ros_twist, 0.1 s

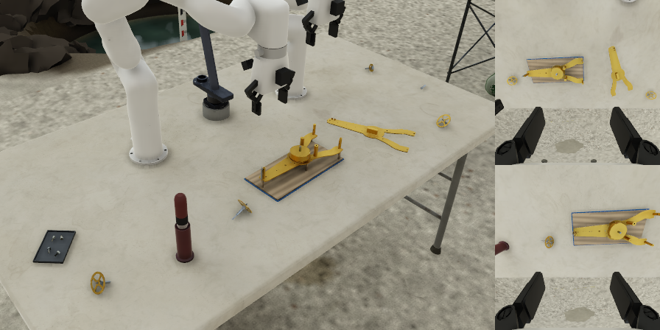R 437 -150 297, 0 1 -100, 0 100 1, 89. L 376 110 400, 0 0 -100, 0 100 0, 89. Camera 1324 -1012 1020, -60 53 -60, 65 76 2

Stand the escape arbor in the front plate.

right_twist: {linear: {x: 0.000, y: 0.000, z: 0.000}, angular: {x: 0.00, y: 0.00, z: 0.00}}
right_gripper: {position: 0.089}
left_twist: {linear: {x: 0.000, y: 0.000, z: 0.000}, angular: {x: 0.00, y: 0.00, z: 0.00}}
left_gripper: {position: 0.083}
